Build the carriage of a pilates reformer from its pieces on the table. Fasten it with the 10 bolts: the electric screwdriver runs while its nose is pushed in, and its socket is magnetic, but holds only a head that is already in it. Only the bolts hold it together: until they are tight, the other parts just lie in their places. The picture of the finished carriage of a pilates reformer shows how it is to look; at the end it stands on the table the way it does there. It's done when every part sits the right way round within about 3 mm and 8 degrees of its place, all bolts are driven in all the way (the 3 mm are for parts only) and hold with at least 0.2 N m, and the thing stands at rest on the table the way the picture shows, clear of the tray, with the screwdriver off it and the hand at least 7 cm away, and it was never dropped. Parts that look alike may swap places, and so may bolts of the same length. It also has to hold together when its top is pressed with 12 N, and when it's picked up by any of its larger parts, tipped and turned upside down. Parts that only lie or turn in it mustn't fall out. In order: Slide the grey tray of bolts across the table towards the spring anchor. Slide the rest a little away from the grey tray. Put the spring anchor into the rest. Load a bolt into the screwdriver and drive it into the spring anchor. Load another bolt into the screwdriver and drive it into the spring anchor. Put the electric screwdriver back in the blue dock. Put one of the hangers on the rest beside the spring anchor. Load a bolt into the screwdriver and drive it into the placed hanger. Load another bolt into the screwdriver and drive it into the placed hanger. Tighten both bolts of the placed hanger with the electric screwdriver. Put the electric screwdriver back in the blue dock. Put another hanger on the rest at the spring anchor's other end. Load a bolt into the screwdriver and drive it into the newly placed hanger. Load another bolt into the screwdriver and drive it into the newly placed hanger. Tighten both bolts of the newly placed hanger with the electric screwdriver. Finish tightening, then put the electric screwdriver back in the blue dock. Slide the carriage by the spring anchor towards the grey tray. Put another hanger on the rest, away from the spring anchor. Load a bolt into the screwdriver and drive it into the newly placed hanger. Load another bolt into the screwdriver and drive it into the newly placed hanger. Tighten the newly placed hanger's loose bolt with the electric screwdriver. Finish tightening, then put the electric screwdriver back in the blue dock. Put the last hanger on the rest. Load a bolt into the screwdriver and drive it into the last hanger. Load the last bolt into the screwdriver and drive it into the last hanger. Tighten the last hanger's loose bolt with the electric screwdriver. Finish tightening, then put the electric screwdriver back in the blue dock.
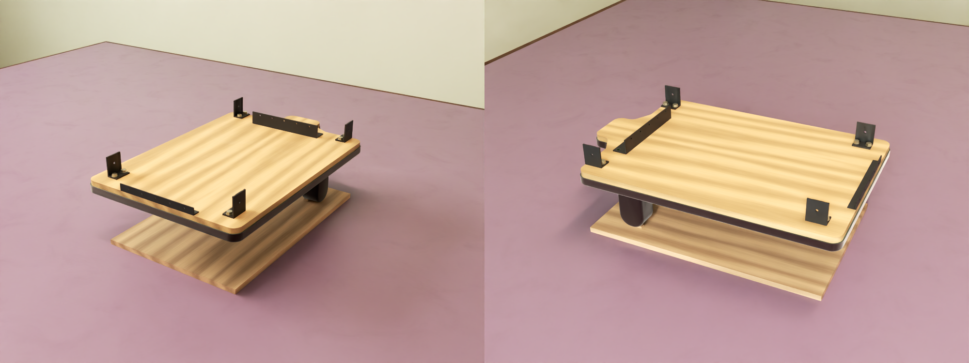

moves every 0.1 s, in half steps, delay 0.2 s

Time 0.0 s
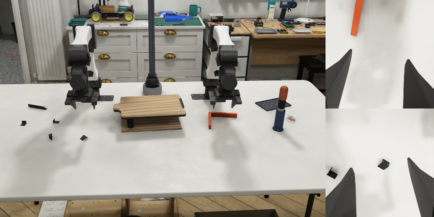C526 R415678616502600501600498504075 L560680624498600500600502506075

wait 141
L510498501497494499500
L530494503492486495500
L555488514491472493493
L586482528489454493500
L611470541484436493488
L628464555482422492500
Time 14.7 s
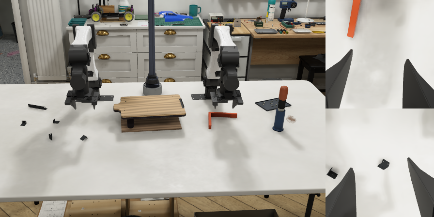C526 R415678616502600501600498504075 L565681626498600500599502514068

L630464567482414490492
L626472579485410490500
L616482585488408491493
L606490593490408492500
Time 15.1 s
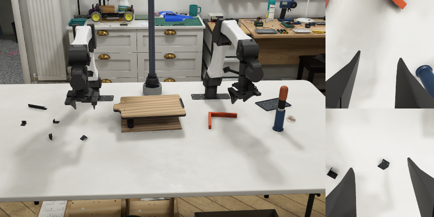C526 R415678616502600501600498504075 L585676635501600494586502550053

L598496598491408493493
L591502602493406492500
L581508605494406494493
L571514609497406495500
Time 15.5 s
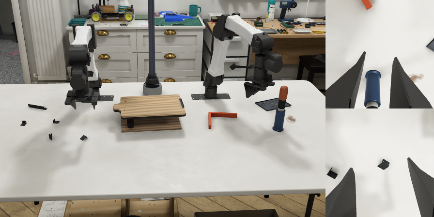C526 R415678616502600501600498504075 L598676649504600494561503579039

L561520610500408496493
L550526612501408497500
L539530612502408499493
L529532611503408501500
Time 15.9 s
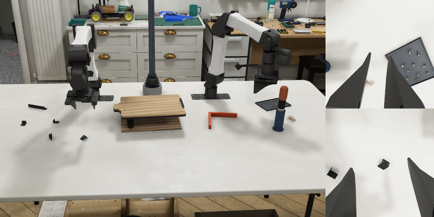C526 R415678616502600501600498504075 L610679668505600497515502599025

L520530600503416501497
L513526581503430498500
L509518558502446496500
L508510537503462493500
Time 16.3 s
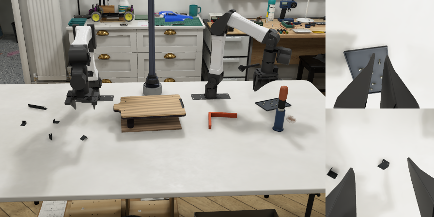C526 R415678616502600501600498504075 L612684683501600500477500597015

L508504521
L507502512502484492500
L505502509500490493503
L505500509501492495500
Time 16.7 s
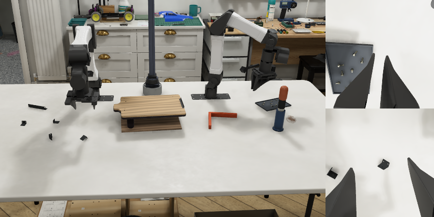C526 R415678616502600501600498504075 L613686688500600501461499592015

hold
L506500506501494495496
hold
hold
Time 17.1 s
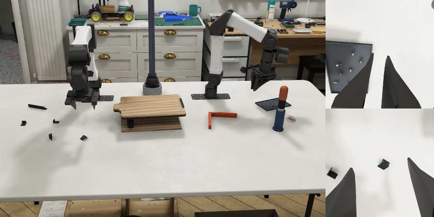C526 R415678616502600501600498504075 L613686689500600501459499591016

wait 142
L511498503500496493500
L527502498496500493500
L549508496491500489500
L580518506488498484500
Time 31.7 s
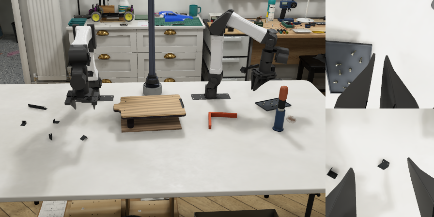C526 R415678616502600501600498504075 L613686689500600501459499591014

L611530515487498478503
L633540524485496471500
L638548530486498469496
L622550530487498475500
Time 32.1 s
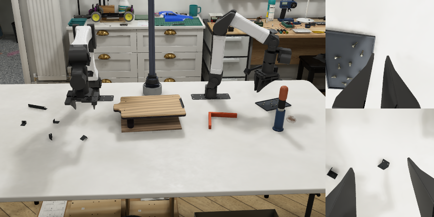C526 R415678616502600501600498504075 L620689691503600498456503590017

L600548524
L574538514493504488500
L549526504495504491500
L534514498
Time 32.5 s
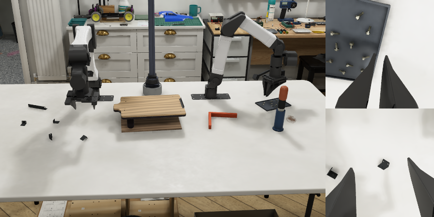C526 R415678616502600501600498504075 L634698697511599495453509588013

L526506496494504494500
hold
L521502497495504496500
hold
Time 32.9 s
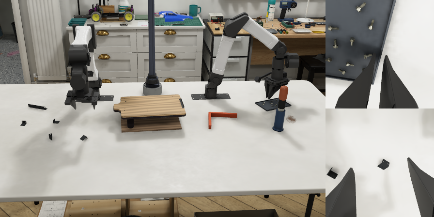C526 R415678616502600501600498504075 L635699697512599495454510588013

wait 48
L513504499499502498500
L509508504503500498500
L508508505
hold
L509510507503500498500
L510510508
L509514507504500500500
L507518508505500501500
L507522508
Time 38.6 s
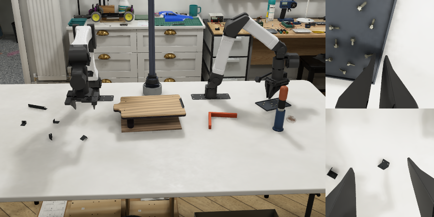C526 R415678616502600501600498504075 L636699697512599495454510588013

L505524509505500504500
L505522509
L504520507505500504500
L504522507505500504500
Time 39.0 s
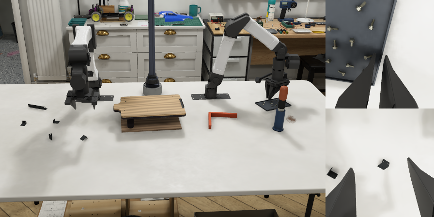C526 R415678616502600501600498504075 L636701697510599496454509588013

L503524505505500504500
L501526506506500506500
L502524508
L504524507505500504500
